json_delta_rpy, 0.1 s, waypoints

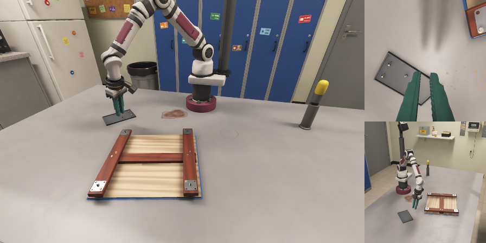R 299 -316 73, -16 -20 -97, 97 -19 -12, 14. Camera 867 158 434, -81 -26 -52, -29 96 -2

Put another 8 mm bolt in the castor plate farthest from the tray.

{"arm": {"position": {"x": -33.6, "y": -21.3, "z": -16.8}, "rotation": {"roll": 2.6, "pitch": -6.2, "yaw": -26.6}}}
